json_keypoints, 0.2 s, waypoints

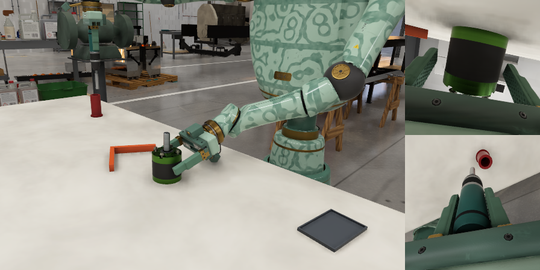R 444 -622 274, 0 -1 -100, -24 -97 1, 35. L 554 -41 43, 91 -17 -37, 18 98 1, 96. Base. Camera 1001 544 367, -66 -68 -33, -73 69 3
{"right": {"points": [443.7, -620.8, 394.5, 450.6, -595.0, 274.3, 437.3, -648.6, 274.7]}, "left": {"points": [444.5, -20.7, 87.3, 564.7, 16.5, 43.0, 543.6, -97.9, 42.4]}, "base": [0.0, 0.0, 0.000]}

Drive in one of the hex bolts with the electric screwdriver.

{"right": {"points": [450.6, -570.6, 398.8, 453.1, -561.1, 278.8, 448.3, -580.5, 278.8]}, "left": {"points": [446.9, -20.9, 86.5, 563.5, -2.1, 41.7, 549.1, -79.8, 41.4]}, "base": [-0.2, 0.2, 0.000]}
